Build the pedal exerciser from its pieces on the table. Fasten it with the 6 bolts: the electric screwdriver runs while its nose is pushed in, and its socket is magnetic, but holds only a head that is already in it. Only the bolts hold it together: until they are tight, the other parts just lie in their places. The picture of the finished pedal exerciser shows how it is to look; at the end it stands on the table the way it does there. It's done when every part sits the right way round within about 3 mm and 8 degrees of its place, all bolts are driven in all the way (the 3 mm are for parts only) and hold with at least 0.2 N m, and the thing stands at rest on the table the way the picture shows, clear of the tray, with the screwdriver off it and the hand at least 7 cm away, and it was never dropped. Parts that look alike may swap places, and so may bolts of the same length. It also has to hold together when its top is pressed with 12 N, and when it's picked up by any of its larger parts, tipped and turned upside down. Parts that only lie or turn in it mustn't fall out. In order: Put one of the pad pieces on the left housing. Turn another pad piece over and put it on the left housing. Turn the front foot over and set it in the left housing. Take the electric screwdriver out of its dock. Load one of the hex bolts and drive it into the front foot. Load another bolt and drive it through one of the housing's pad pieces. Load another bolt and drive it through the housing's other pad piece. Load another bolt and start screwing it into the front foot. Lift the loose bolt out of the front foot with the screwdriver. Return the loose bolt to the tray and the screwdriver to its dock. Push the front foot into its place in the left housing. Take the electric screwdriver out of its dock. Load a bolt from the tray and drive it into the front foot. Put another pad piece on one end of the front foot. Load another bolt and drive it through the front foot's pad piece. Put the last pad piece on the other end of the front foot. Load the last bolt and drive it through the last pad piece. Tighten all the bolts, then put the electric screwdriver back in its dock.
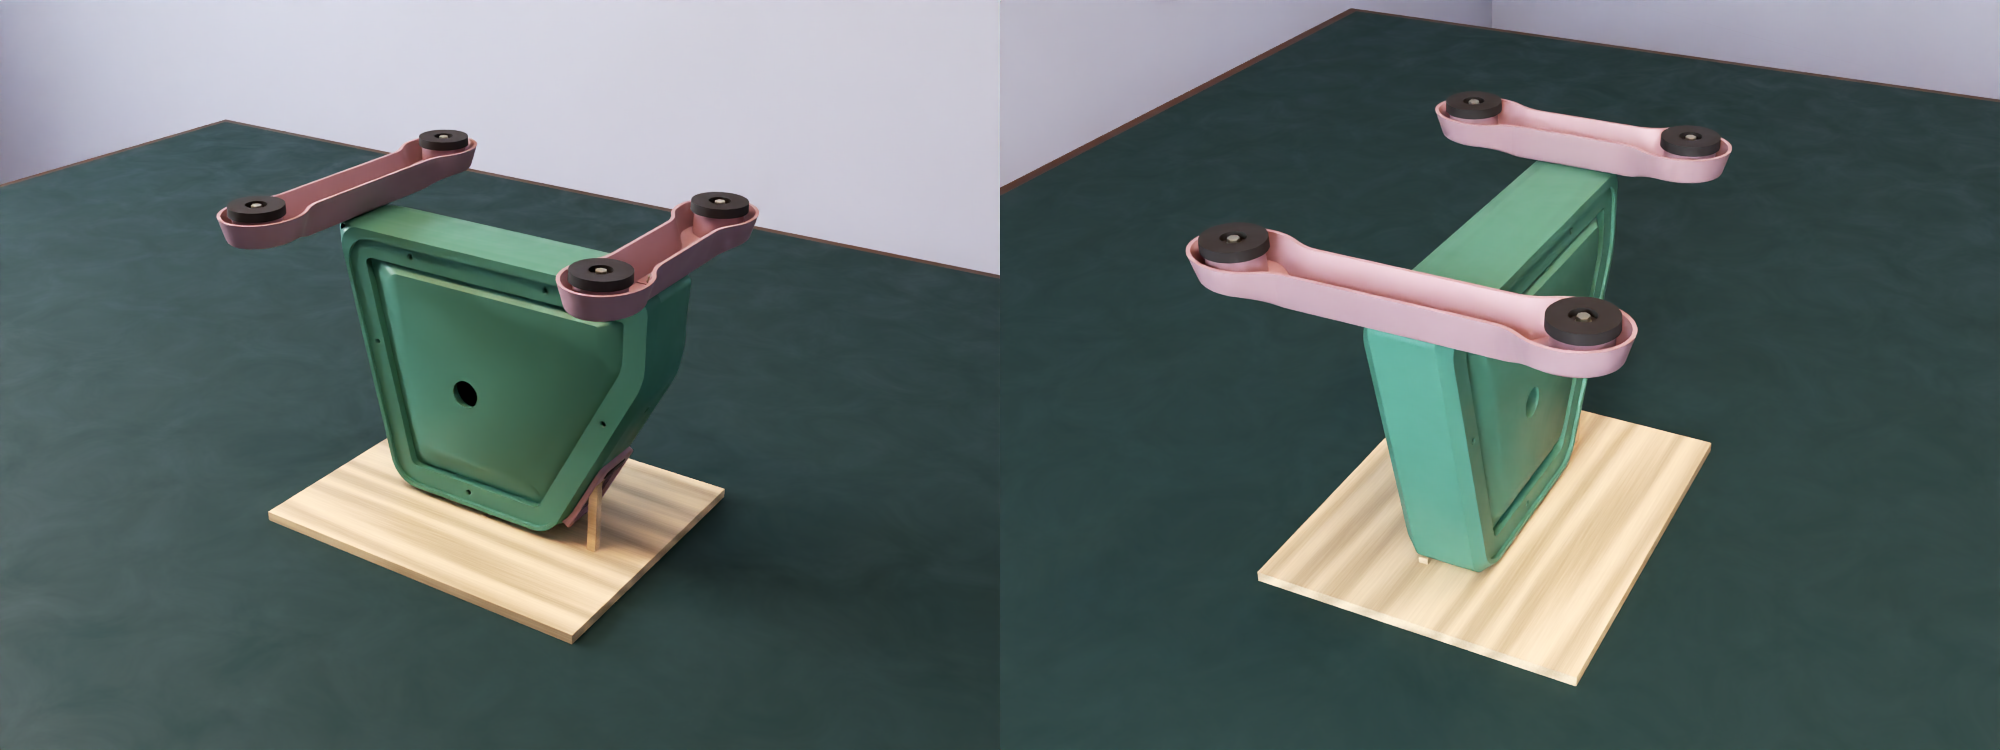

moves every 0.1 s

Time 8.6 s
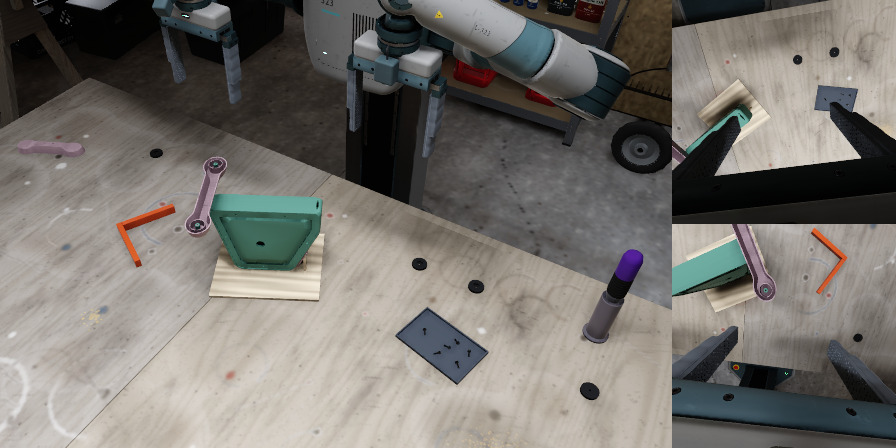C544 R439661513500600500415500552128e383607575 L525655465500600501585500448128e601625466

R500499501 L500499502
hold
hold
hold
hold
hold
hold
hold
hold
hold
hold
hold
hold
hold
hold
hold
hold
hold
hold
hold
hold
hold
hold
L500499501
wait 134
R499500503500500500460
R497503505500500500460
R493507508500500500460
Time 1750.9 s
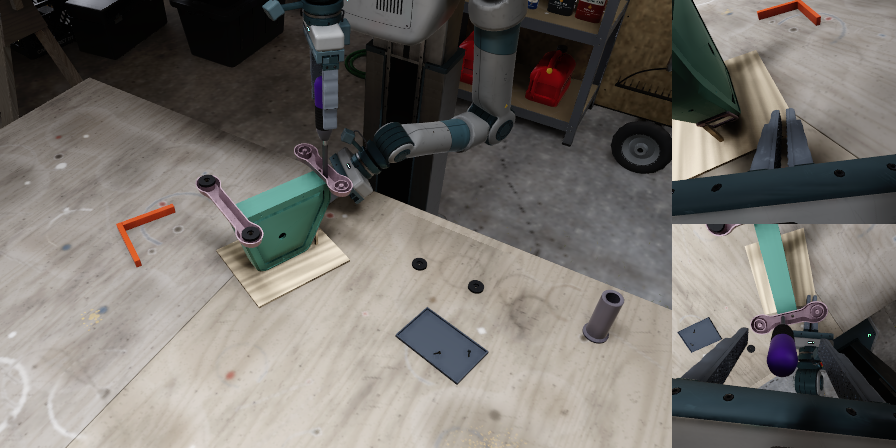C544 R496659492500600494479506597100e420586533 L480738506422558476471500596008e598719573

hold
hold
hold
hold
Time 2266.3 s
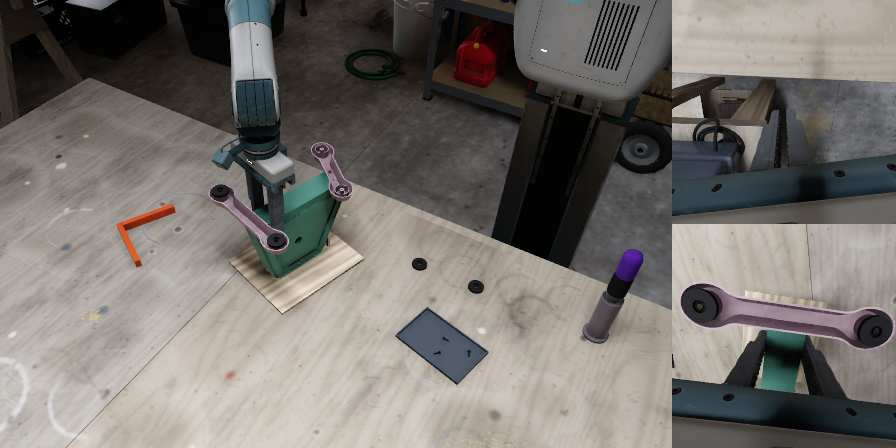C544 R470704464500600500433500575047e467616547 L655729367503600500535499594008e720671419

L500490500
L501486500
L502482500e502491493
L502479501e505485490
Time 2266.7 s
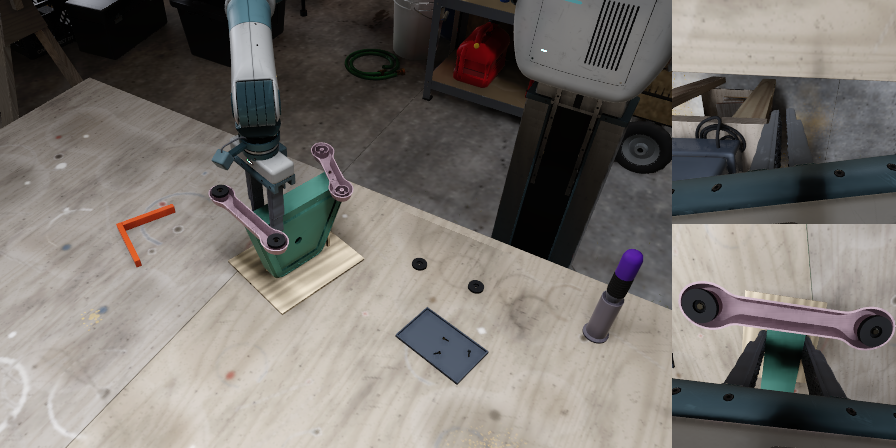C544 R470704464500600500433500575047e467616547 L655726366503600499535500594008e721669418

L502476501
L501473501e505479489
L501472500e504477489
L501472500
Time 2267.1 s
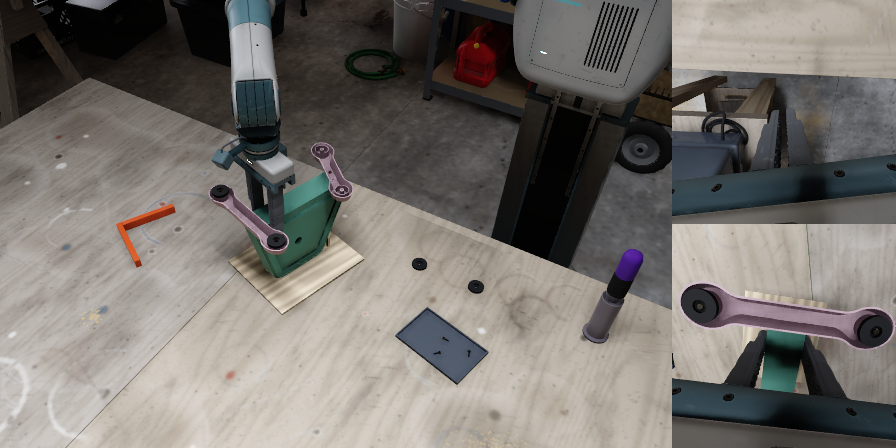C544 R470704464500600500433500575047e467616547 L655718366503600499535500594008e723663415

L500472500e502477489
L499472501e501477489
L500472500
L499473501e501478490
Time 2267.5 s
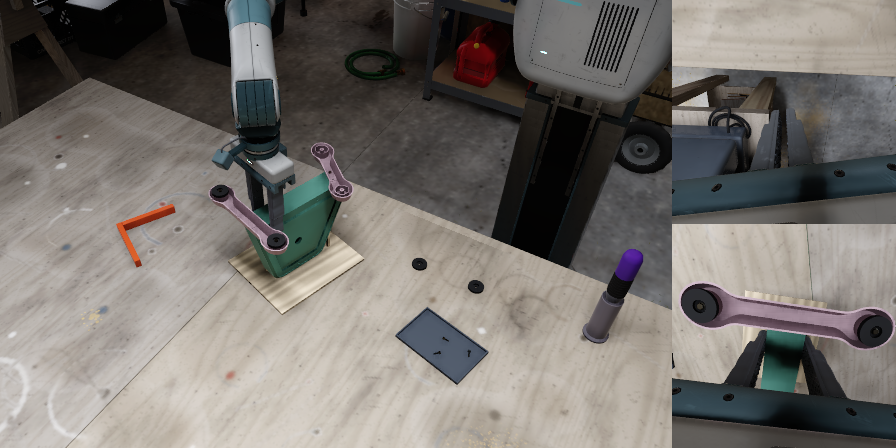C544 R470704464500600500433500575047e467616547 L655710366503600499535500594008e724656412

L497473503e500478490
L493473505501501501540e498476489
L486473511502502501540e494479489
L479474517503503502540e490480488
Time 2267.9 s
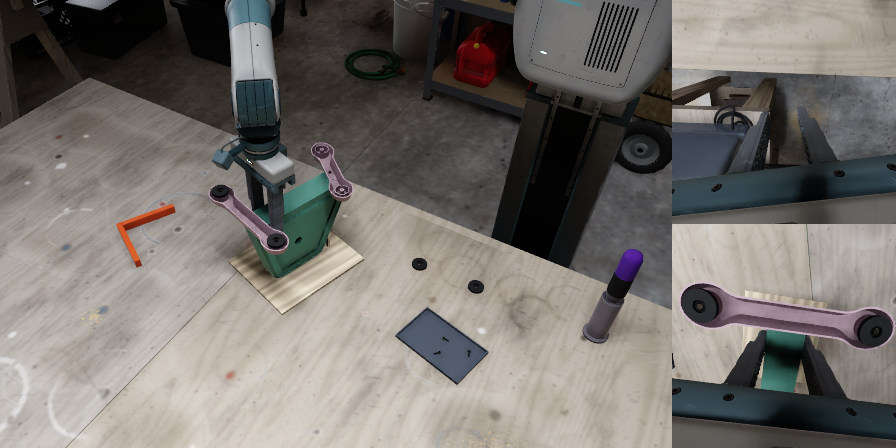C544 R470704464500600500433500575047e467616547 L653702367503600500536499593048e725649409

L469477524504505503520e484481486
L459478530505506504500e478484484
L450480535507507504500e471485482
L446481539507508505500e466488482
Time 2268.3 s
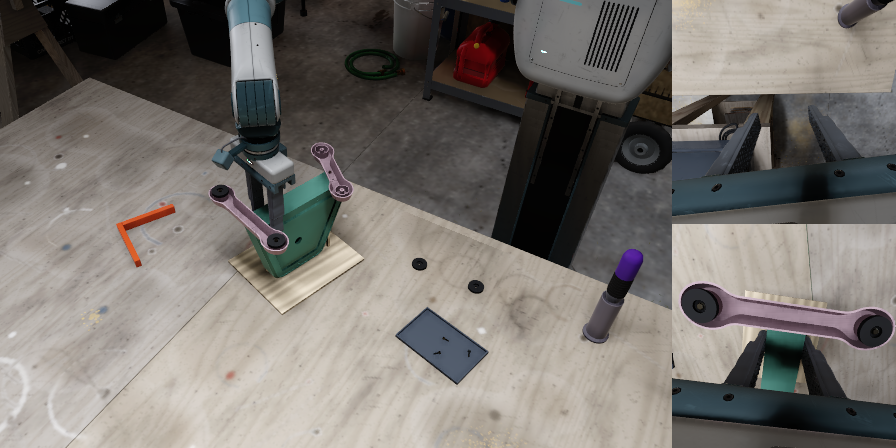C544 R470704464500600500433500575047e467616547 L644696374500600504540497592068e720643405

L444481541508508505500
L444481541507508506500
L443481542507508506500e459493484
L442480542507509506500
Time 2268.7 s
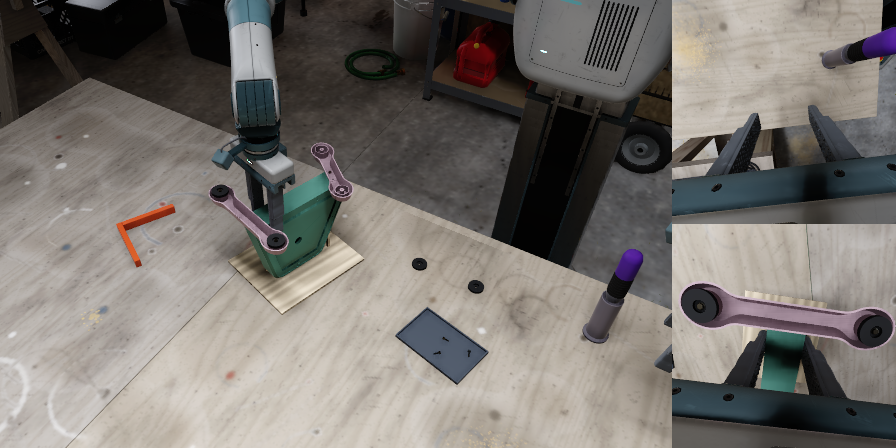C544 R469704464500600500434500575047e467616547 L624689388495599512549492587068e708641400

L439480543507509506500
L437480544507508506500
L437483545507508506500
L439486545507508507500
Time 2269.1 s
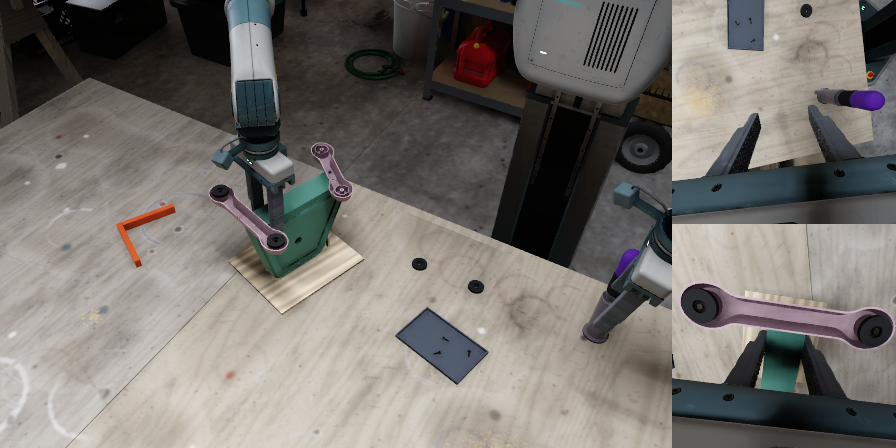C544 R469704464500600500434500575047e467616547 L605684401491597520557489581068e693641396

L440490544507508507500
L440492543507508507500
L439494542507508507500
L438496542506508508500
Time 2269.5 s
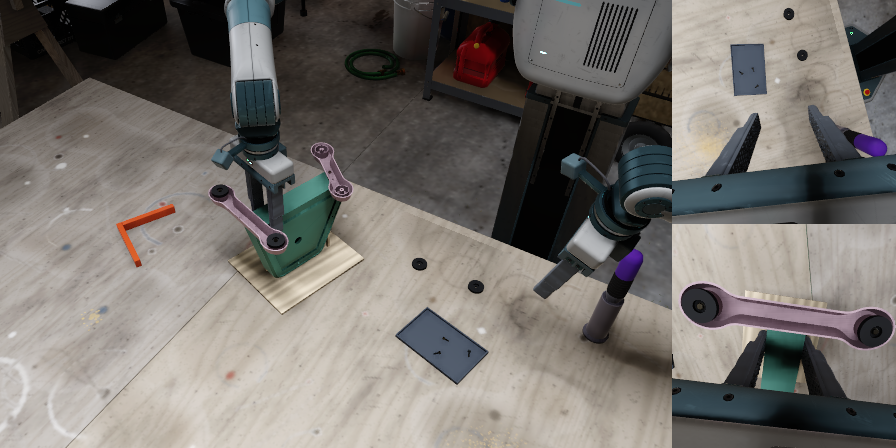C544 R469704464500600500434500575047e467616547 L585681414486595528565487575068e676643395

L439497542506508508500
L440498542506508508500
L440498543506507508500
L439499543506507508500
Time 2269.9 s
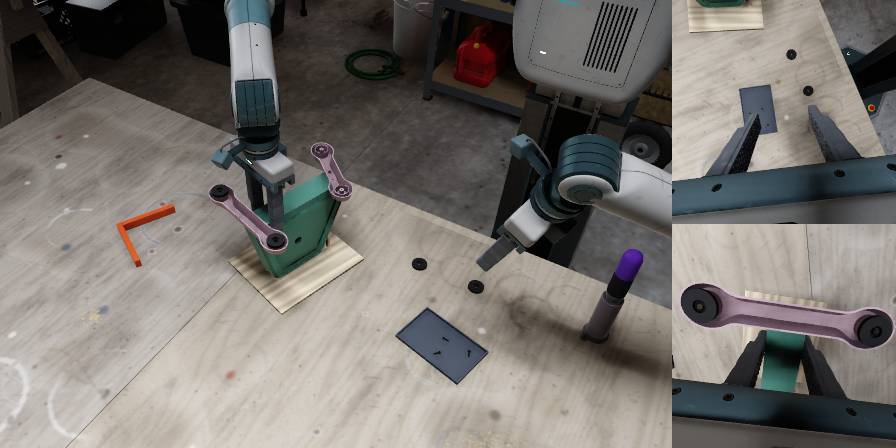C544 R469704464500600500434500575047e467616547 L568681425482592535572487569068e659646397

L438498544505507509500
L438496544505507509500
L437495546505507509500
L437494547505507509500
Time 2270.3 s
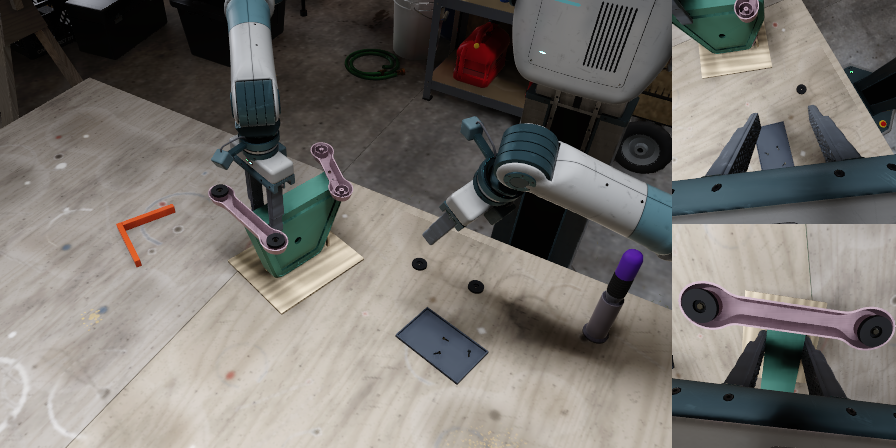C544 R469704464500600500434500575047e467616547 L548680438478588542578490562068e641649403

L437495545505507509500
L438496543505507509500
L441496542505506509500
L444497542504506509500
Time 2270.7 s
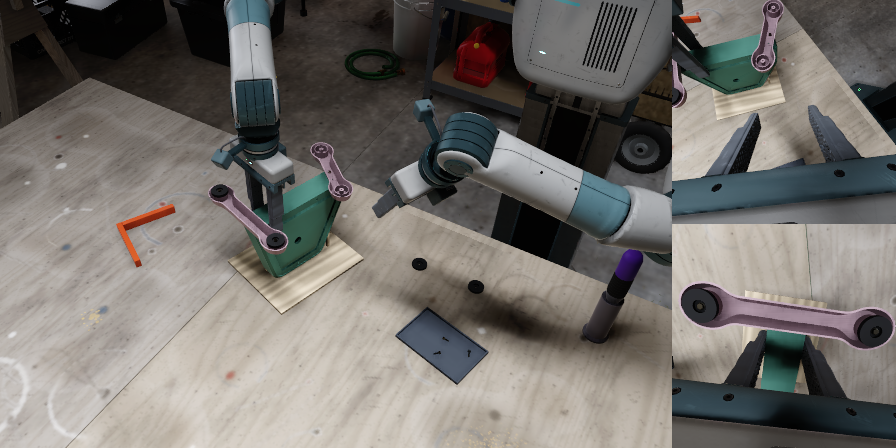C544 R469704464500600500433500575047e467616547 L528679452474583549583493555068e624649411

L450501540504505508500
L459506536503504507500
L469510529502502505500
L479511522501501504500
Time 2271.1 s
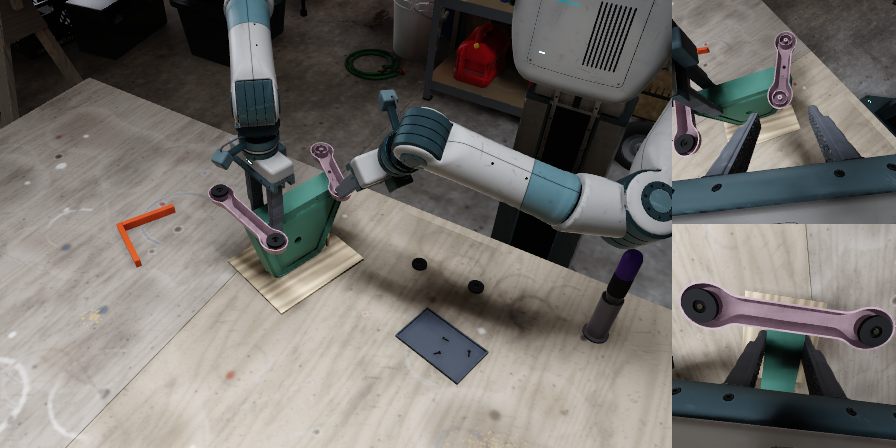C544 R469704464500600500434500575047e467616547 L512680464471579554587498550068e613651419

L488510515
L494508510
L498505505
hold
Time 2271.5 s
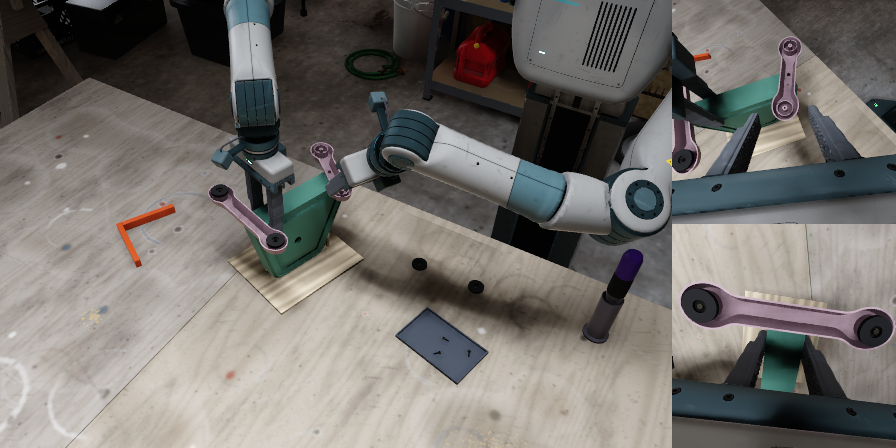C544 R469704464500600500434500575047e467616547 L508683469469578555587500550068e610652422

hold
hold
hold
hold
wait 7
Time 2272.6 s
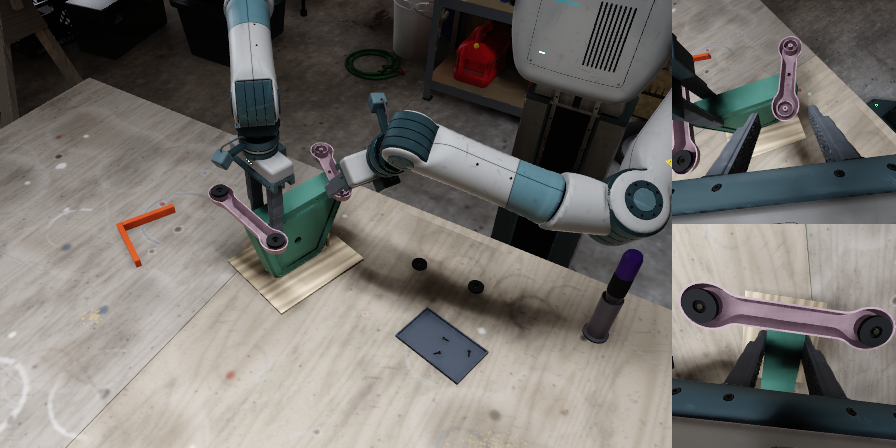C544 R469704464500600500433500575047e467616547 L507684470469578555587500550068e610653422

hold
hold
hold
hold
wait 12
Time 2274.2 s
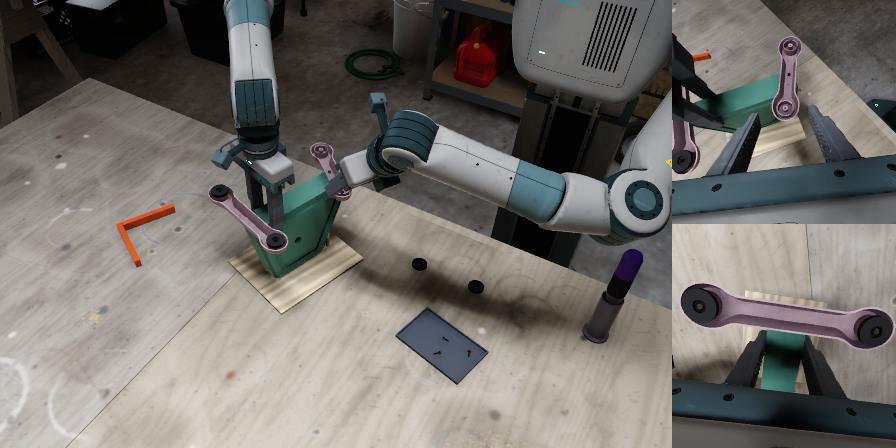C544 R469704464500600500433500575047e467616547 L507684470469578555587500550068e610653422

hold
hold
hold
hold
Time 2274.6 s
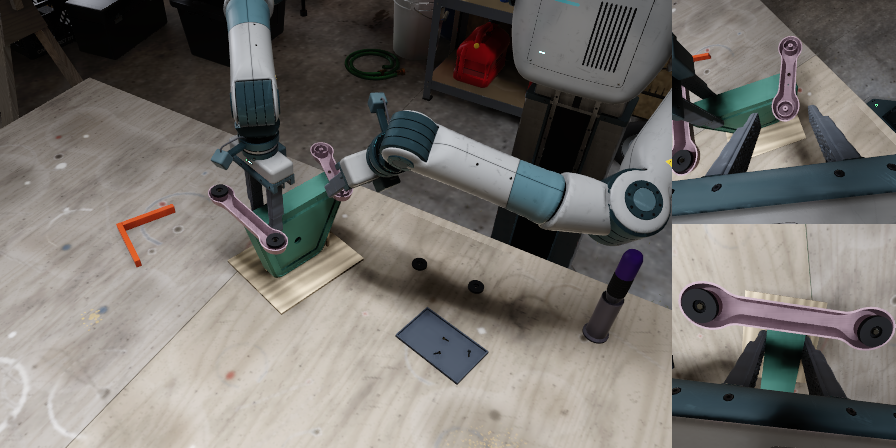C544 R469704464500600500434500575047e467616547 L507684470469578555587500550068e610653422

hold
hold
hold
hold
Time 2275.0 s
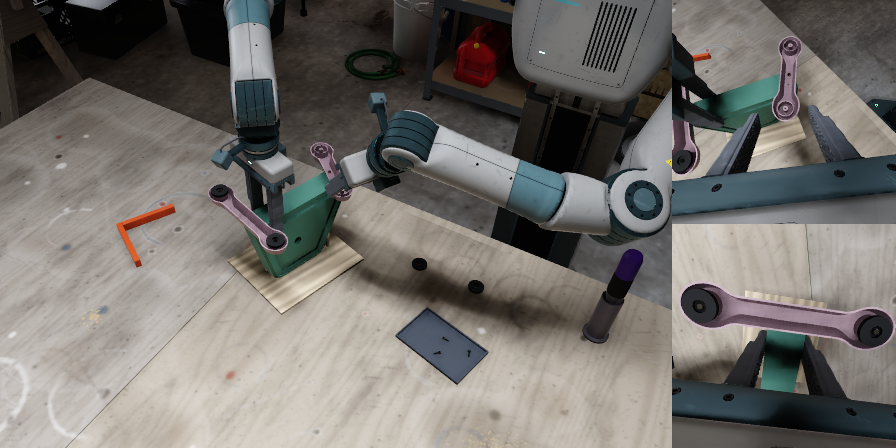C544 R469704464500600500434500575047e467616547 L507684470469578555587500550068e610653422

hold
hold
hold
hold
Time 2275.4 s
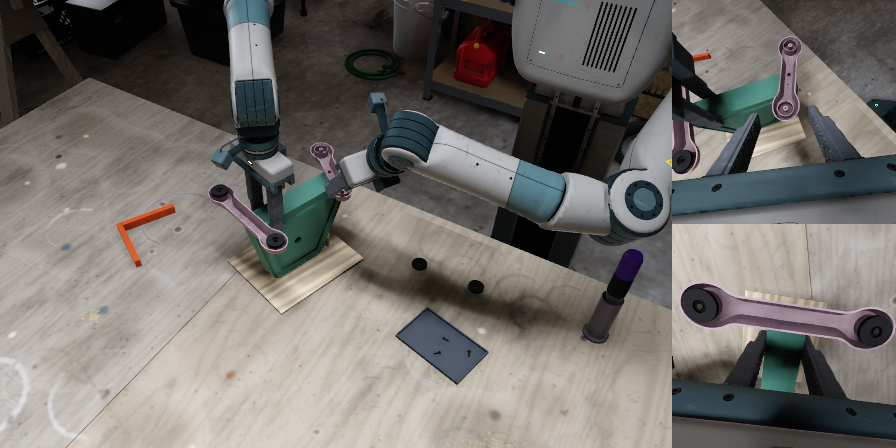C544 R469704464500600500434500575047e467616547 L507684470469578555587500550068e611653422

hold
hold
hold
hold
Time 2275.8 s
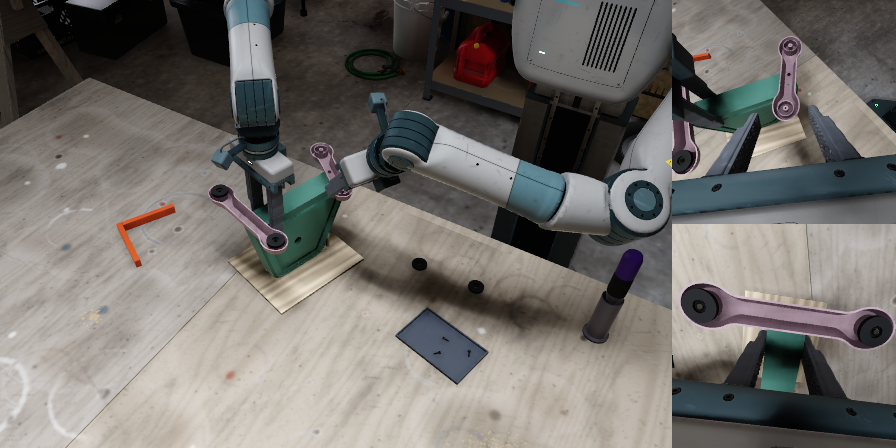C544 R469704464500600500433500575047e467616547 L507684470469578555587500550068e611653422

hold
hold
hold
hold
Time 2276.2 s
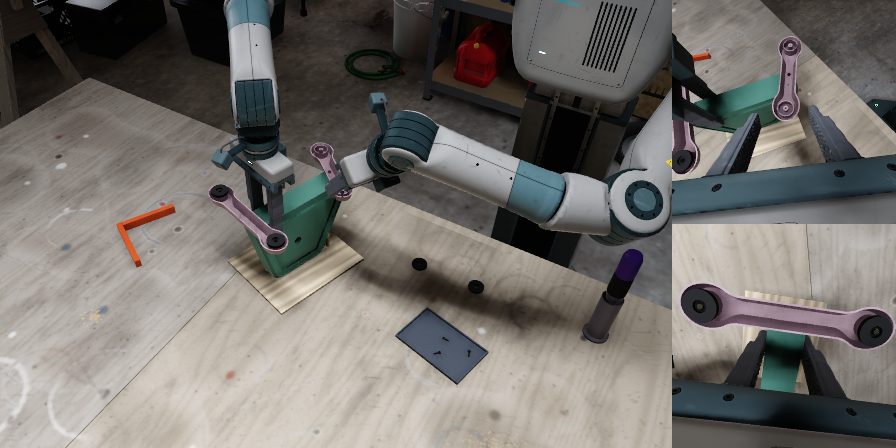C544 R469704464500600500433500575047e467616547 L507684470469578555587500550068e611653422

hold
hold
hold
hold
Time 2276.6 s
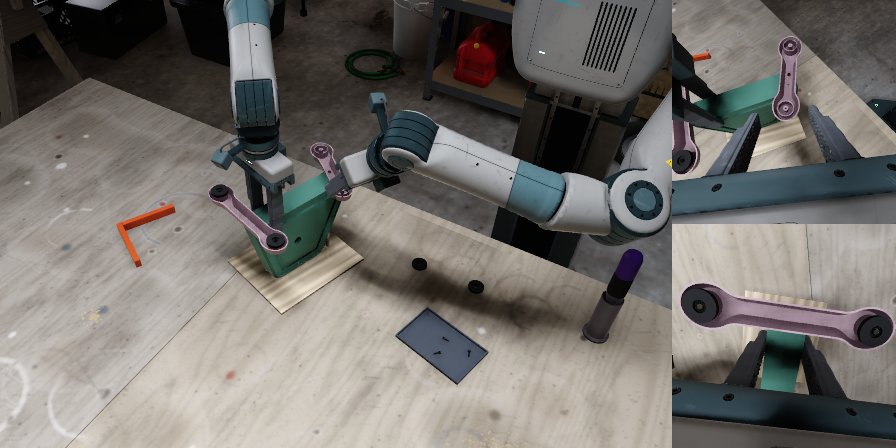C544 R469704464500600500433500575047e467616547 L507684470469578555587500550068e610653422

hold
hold
L501501502
L501503503
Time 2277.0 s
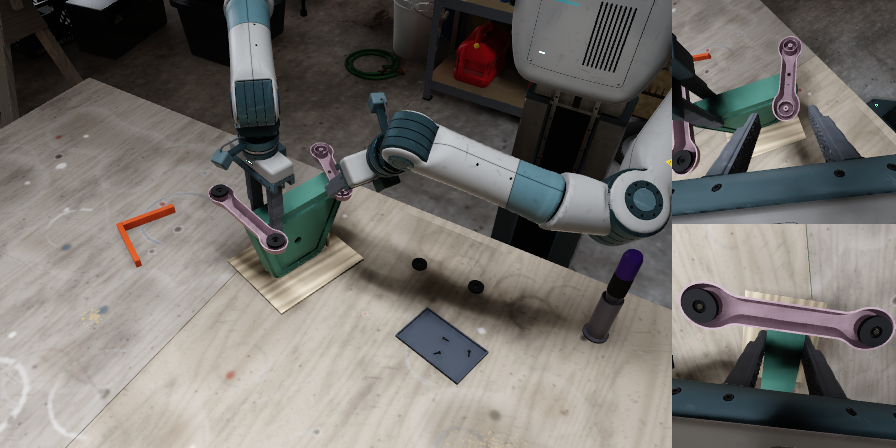C544 R469704464500600500433500575047e467616547 L507684470469578555587500550068e611653422

L500508507
L499511509
L498514511
L498515511
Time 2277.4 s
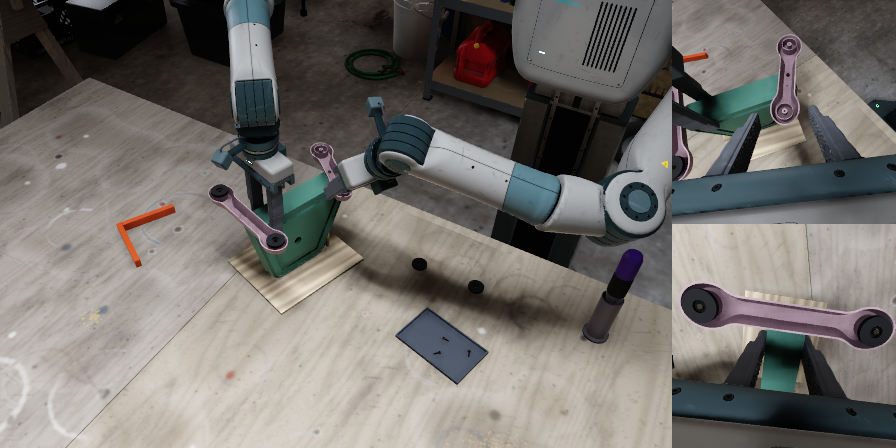C544 R469704464500600500433500575047e467616547 L507687472469578555587500550068e610655424

L498515510
L498514509
L498512508
L497511507
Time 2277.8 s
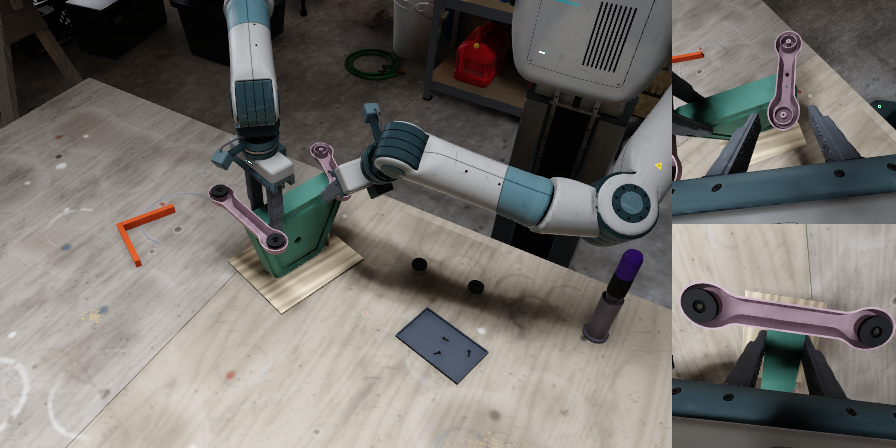C544 R469704464500600500433500575047e467616547 L505692475469578555587500550068e609657426

L497510507
L497510508
L497509508
L498506507
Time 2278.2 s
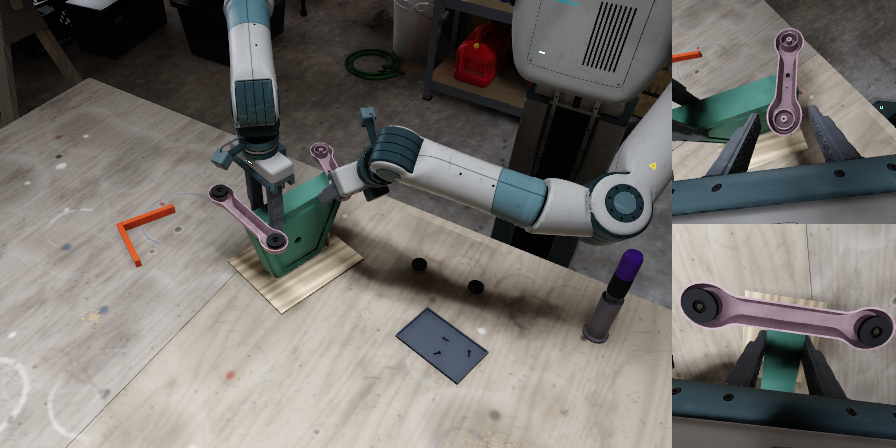C544 R469704464500600500433500575047e467616547 L504696477469578555587500550068e608659428

hold
hold
hold
L502499501500500500460
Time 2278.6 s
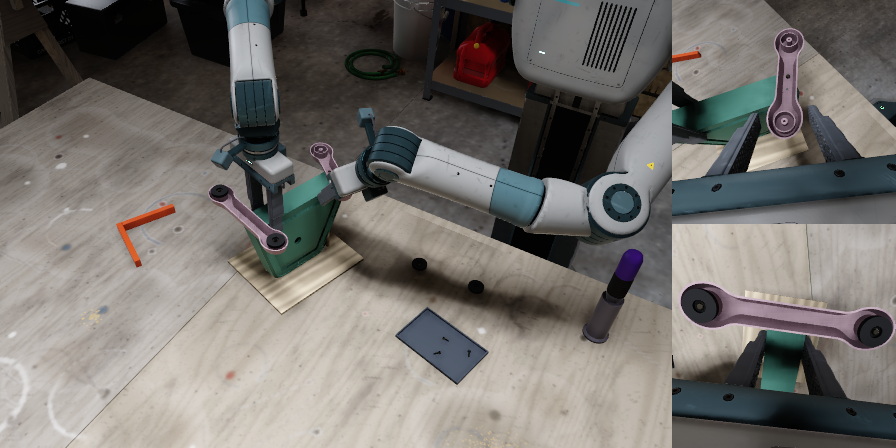C544 R469704464500600500433500575047e467616547 L504696478469578555587500550068e608659428

L502499501500500500460
L502499501500500500460
L501499500500500500490
L501499500500500500490
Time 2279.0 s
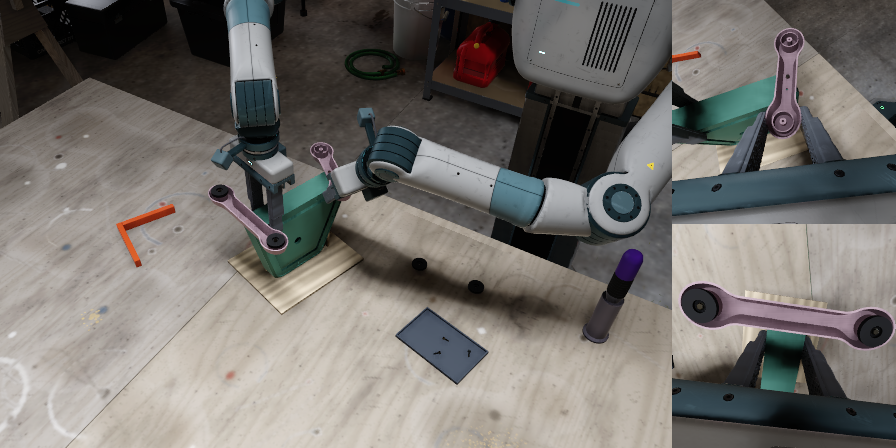C544 R469704464500600500433500575047e467616547 L504696478469578555587500550046e608659428

L501499500500500500490
hold
hold
hold
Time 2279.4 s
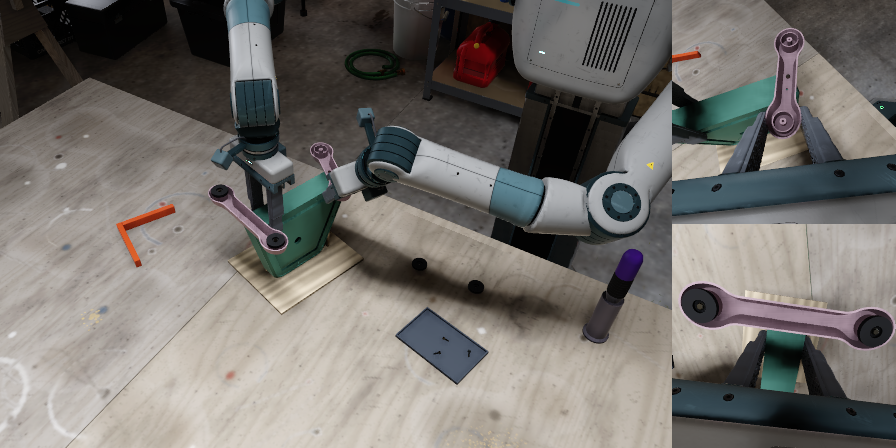C544 R469704464500600500433500575047e467616547 L504696478469578555587499550046e608659428

hold
hold
hold
hold
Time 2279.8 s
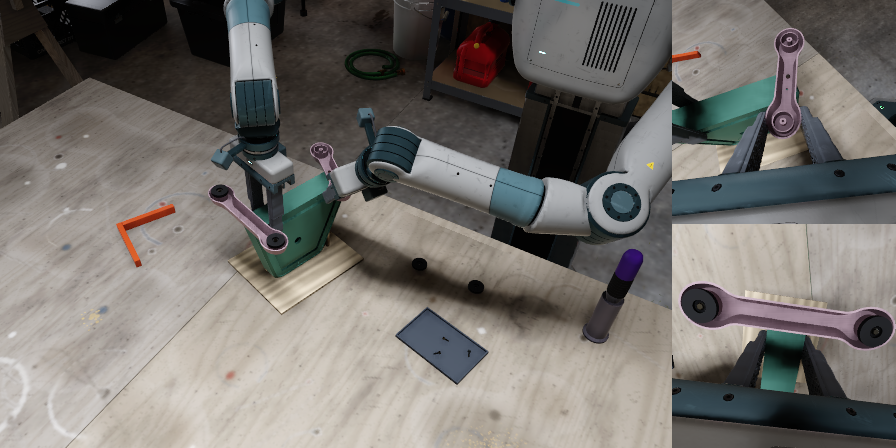C544 R469704464500600500433500575047e467616547 L504696478469578555587500550046e608659428

hold
hold
hold
hold
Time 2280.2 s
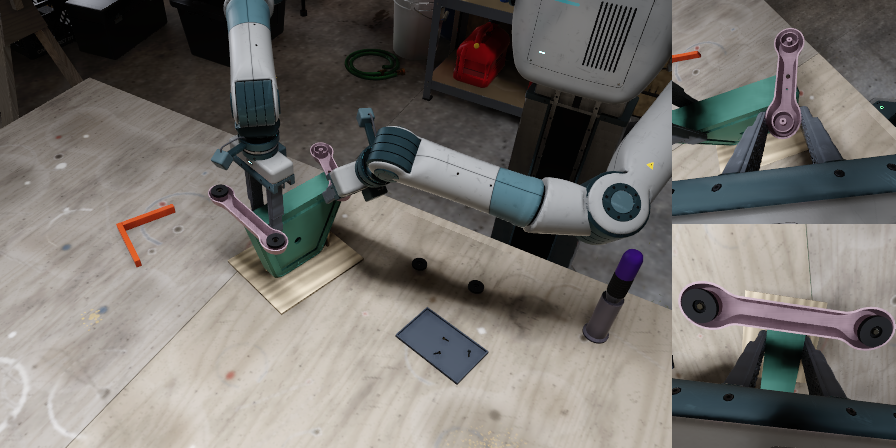C544 R469704464500600500433500575047e467616547 L504696478469578555587500550046e608659428

hold
hold
L502499501
L504499501500498501500
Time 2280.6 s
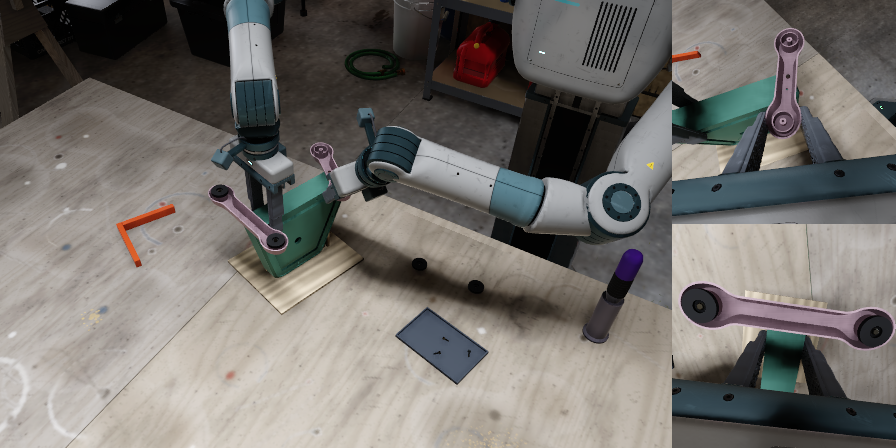C544 R469704464500600500433500575047e467616547 L504696478469578555587500550046e608659428

L506499502500496501500
L507500502500495500500
L508500502500495500500
L508500503501496500500
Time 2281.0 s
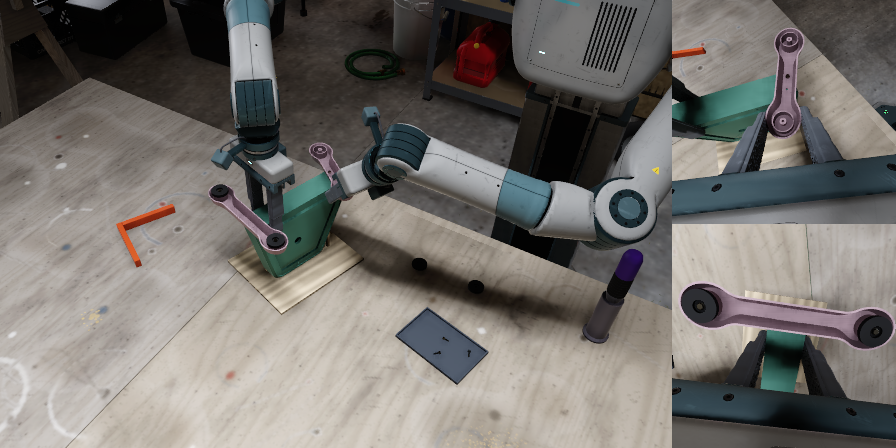C544 R469704464500600500434500575047e467616547 L505696478465578552584500555046e610661427

L508500503501497500500
L508500504501497499500
L509499504500497499500
L509499505500497499500
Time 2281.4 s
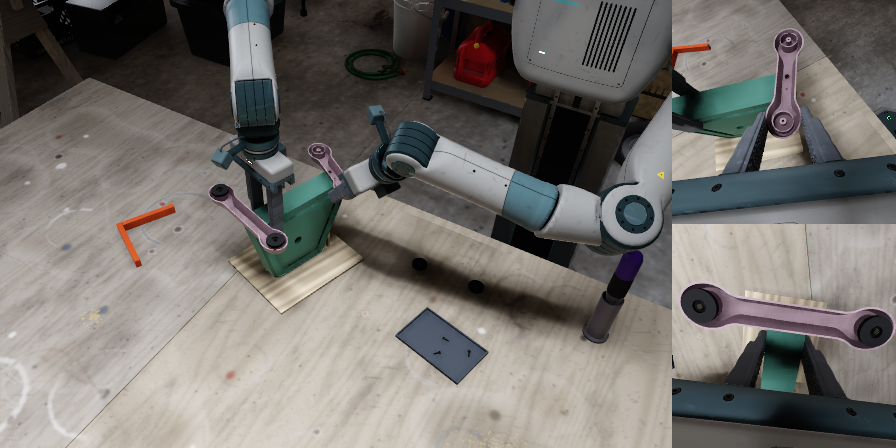C544 R469704464500600500434500575047e467616547 L506696479462577551581500559046e613662426

L509499505500498499500
L509499505501498499500
L507499505501499499500
hold
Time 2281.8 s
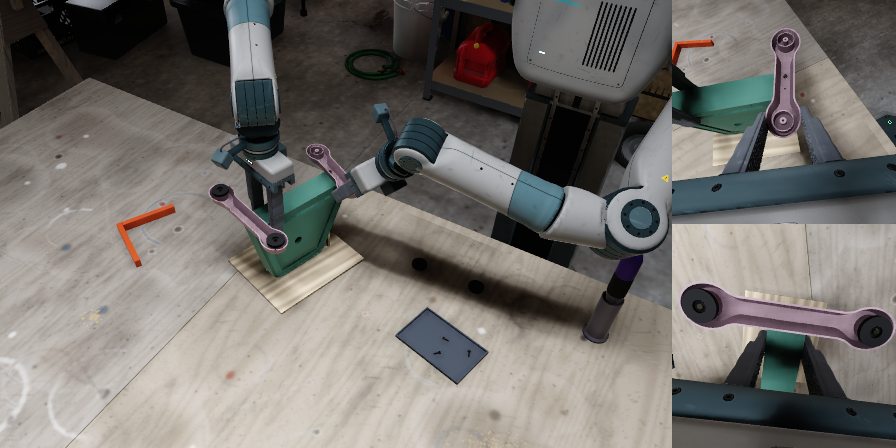C544 R469704464500600500434500575047e467616547 L508696479460577549577500564046e615663425

hold
hold
hold
hold
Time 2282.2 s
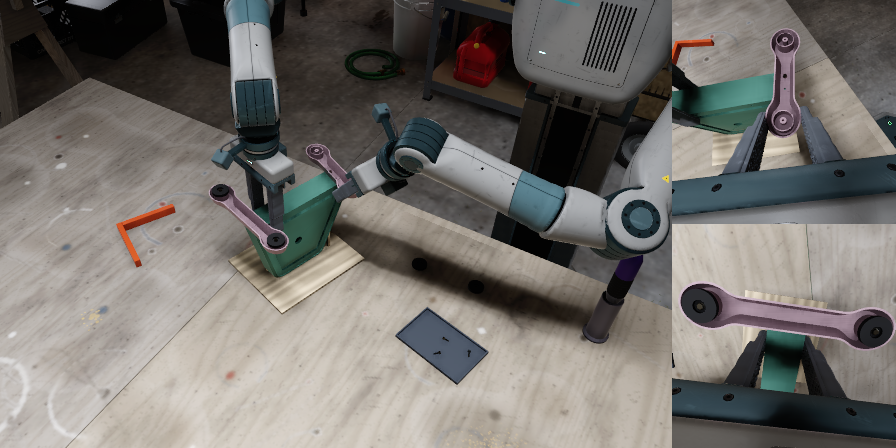C544 R470704464500600500434500575047e467616547 L508696480459577549577500564046e615664425

hold
hold
hold
hold
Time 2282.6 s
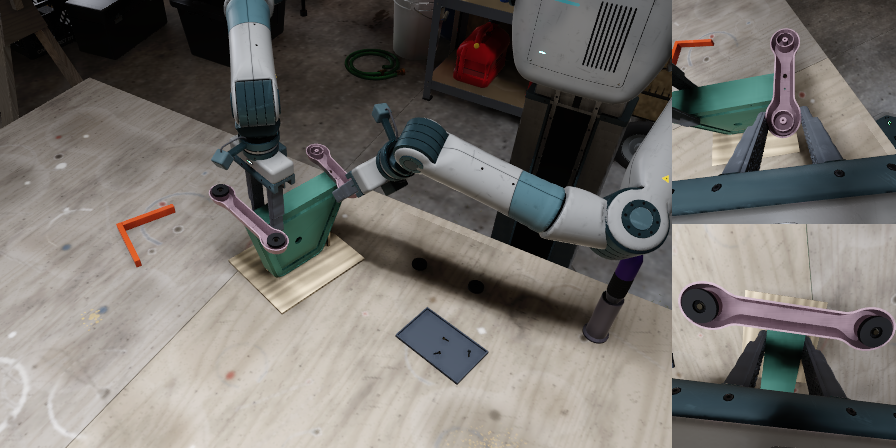C544 R470704464500600500434500575047e467616547 L508696480460577549577500564046e615664425

hold
hold
hold
hold
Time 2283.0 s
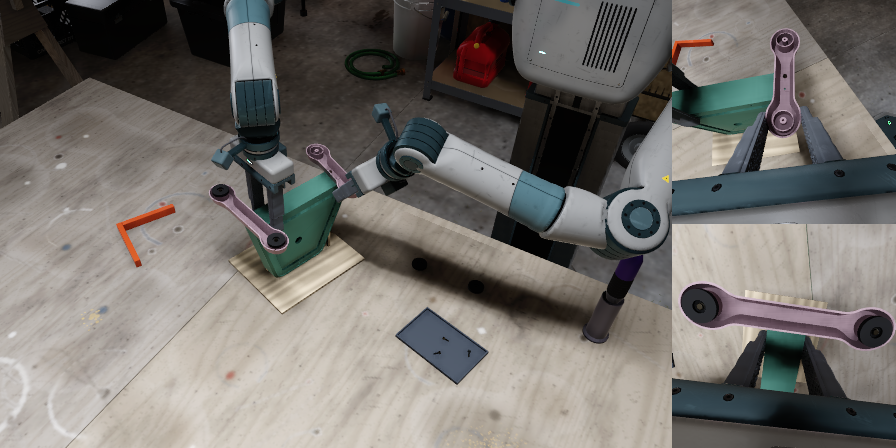C544 R470704464500600500434500575047e467616547 L508696480460577549577500564046e615664425

hold
hold
hold
hold
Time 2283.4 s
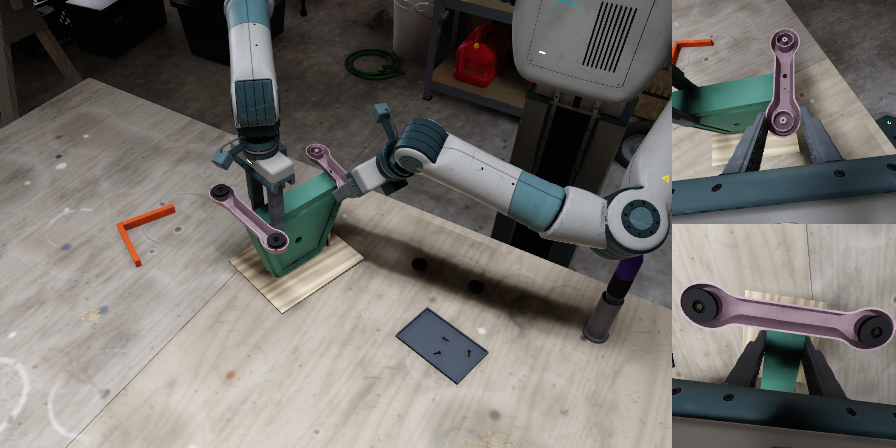C544 R470704464500600500434500575047e467616547 L508696480460577549577500564046e615664425

hold
hold
hold
hold
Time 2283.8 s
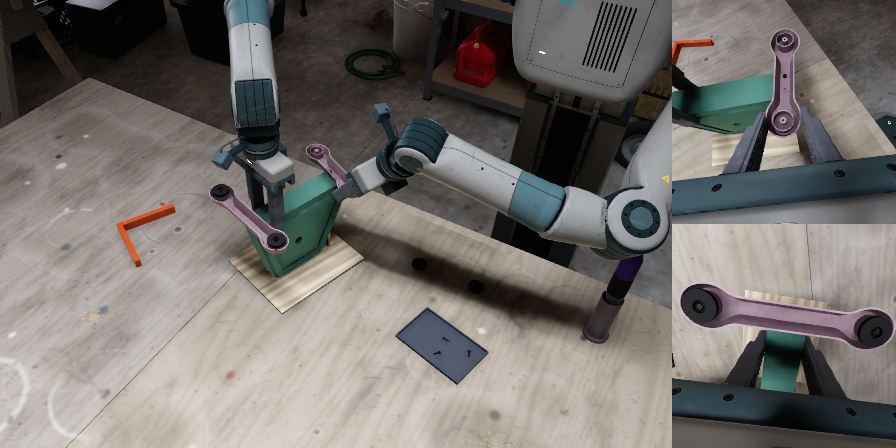C544 R470704464500600500434500575047e467616547 L508696480460577549577500564046e615664425

hold
hold
hold
hold
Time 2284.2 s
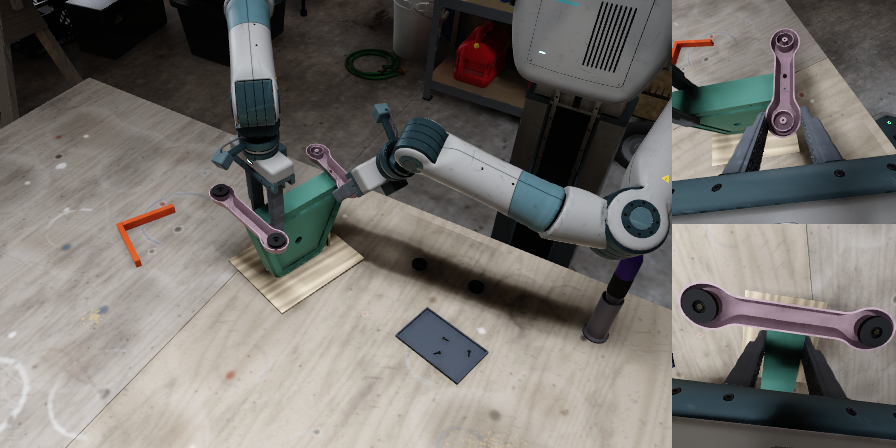C544 R470704464500600500434500575047e467616547 L508696480460577549577500564046e615664425

hold
hold
hold
hold
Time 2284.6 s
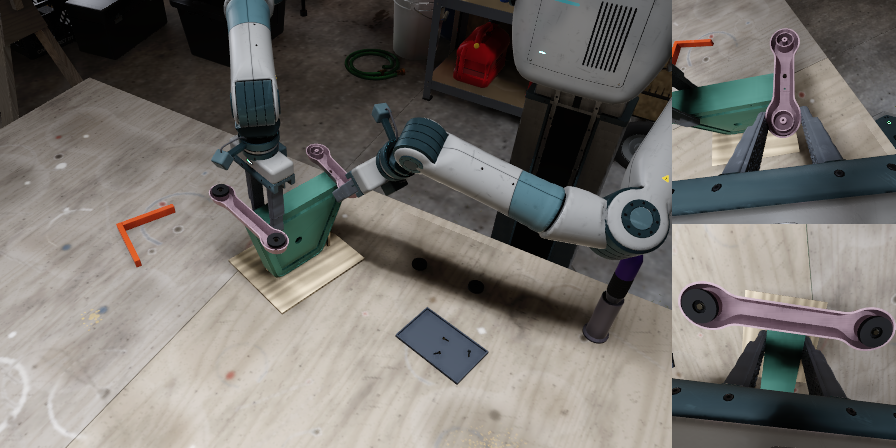C544 R470704464500600500434500575047e467616547 L508696480460577549577500564046e615664425

hold
hold
hold
hold
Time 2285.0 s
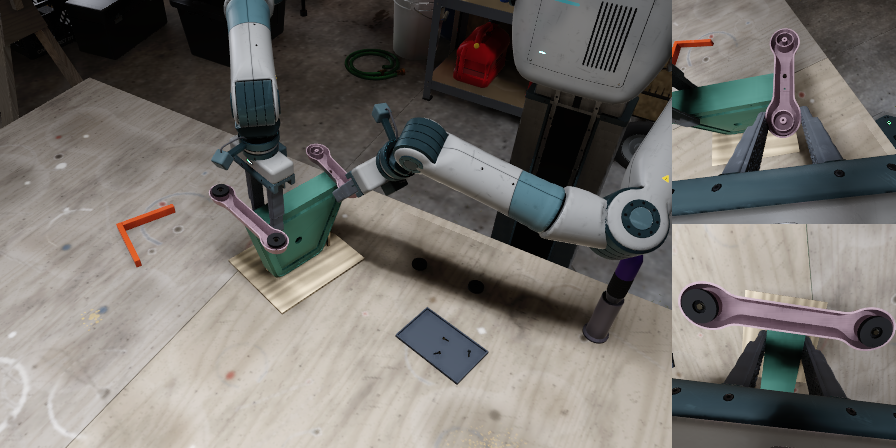C544 R470704464500600500434500575047e467616547 L508696480460577549577500564046e615664425

hold
hold
hold
hold
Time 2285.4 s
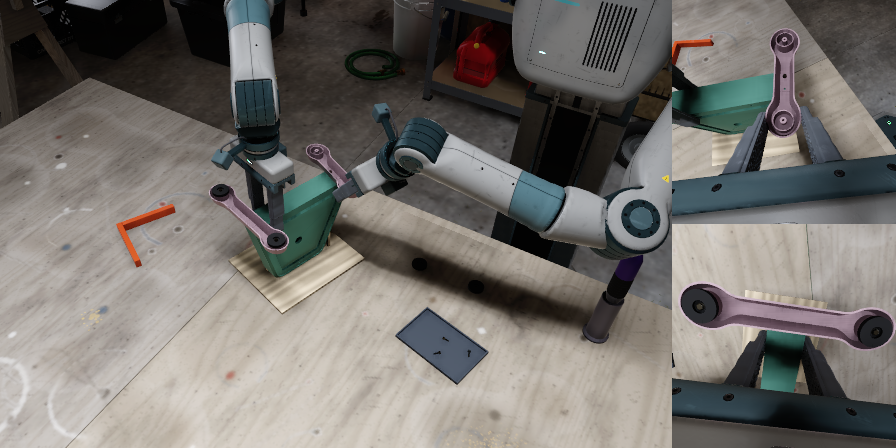C544 R470704464500600500434500575047e467616547 L508696480460577549577500564046e615664425

hold
hold
hold
hold
